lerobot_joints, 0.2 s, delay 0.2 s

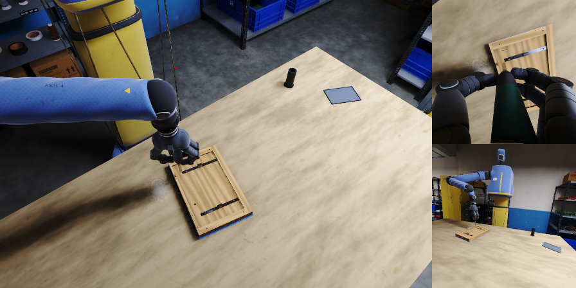R joints 66 37 -94 107 -73 -20 99, 612 -120 136, -5 8 -100, 54 84 4, 19, tips 0 -21 157, 15 21 159, -15 20 159. Torso joints 945. Base. Camera 1115 -347 954, -47 37 -80, 61 79 1
{"j1.pos": 65.7, "j2.pos": 36.9, "j3.pos": -94.5, "j4.pos": 106.6, "j5.pos": -73.2, "j6.pos": -20.1, "j7.pos": 98.7, "grip.pos": 12, "thumb_x.pos": 0.0, "thumb_y.pos": -20.9, "thumb_z.pos": 157.4, "index_x.pos": 15.2, "index_y.pos": 20.5, "index_z.pos": 159.2, "middle_x.pos": -15.2, "middle_y.pos": 20.2, "middle_z.pos": 158.6, "t1.pos": 945.2, "forward.pos": 0.0, "left.pos": 0.0, "turn_left.pos": 0.0}

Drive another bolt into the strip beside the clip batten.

{"j1.pos": 64.2, "j2.pos": 45.3, "j3.pos": -90.9, "j4.pos": 101.5, "j5.pos": -66.4, "j6.pos": -3.0, "j7.pos": 105.5, "grip.pos": 2, "thumb_x.pos": 0.0, "thumb_y.pos": -7.1, "thumb_z.pos": 150.0, "index_x.pos": 15.2, "index_y.pos": 8.4, "index_z.pos": 152.8, "middle_x.pos": -15.2, "middle_y.pos": 9.4, "middle_z.pos": 153.1, "t1.pos": 944.2, "forward.pos": 0.1, "left.pos": 0.0, "turn_left.pos": 0.0}
